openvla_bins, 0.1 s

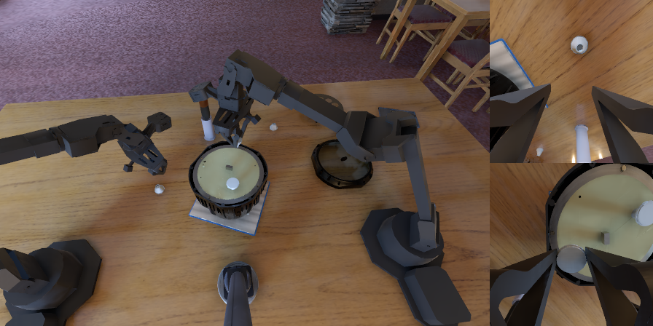R -23 -62 597, -3 65 76, -39 69 -61, 31. L -258 11 667, 14 44 89, -78 -50 37, 46. Head -6 54. Camera 659, 0 -59 -81

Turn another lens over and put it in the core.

128 131 133 132 129 127 113 123 138 135 118 121 132 178 128 128
